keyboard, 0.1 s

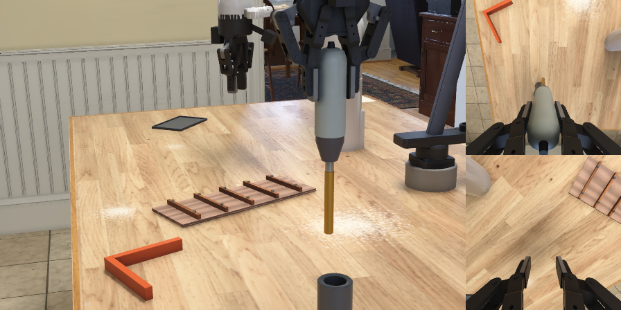R 2 260 1550, 0 100 0, -46 0 -89, 40. L 106 132 784, 0 100 1, 97 0 24, 36. Camera 450, -1 27 96, 100 3 0

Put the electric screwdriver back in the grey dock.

L> s19 x10
